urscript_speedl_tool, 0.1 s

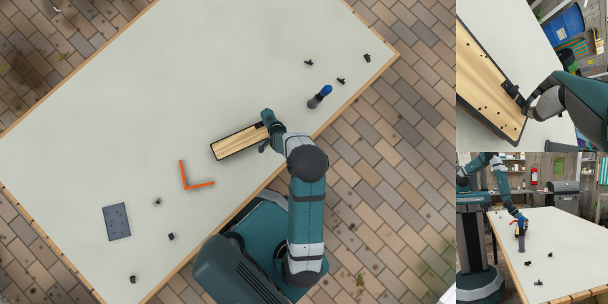R 187 1323 285, 25 96 13, -41 -1 91, 5, tips 15 32 125, 16 60 125, 7 45 62. Base. Camera 1386, 1 99 11, 100 -1 0

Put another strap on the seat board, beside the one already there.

speedl(in_tool([0.002, 0.002, 0.013, 0.00, 0.00, 0.00]), a=5)
rq_move(255)
set_thumb([0.000, 0.000, 0.000])
set_index([0.000, 0.000, 0.000])
set_middle([0.000, 0.000, 0.000])
set_base([0.000, 0.000, 0.00])
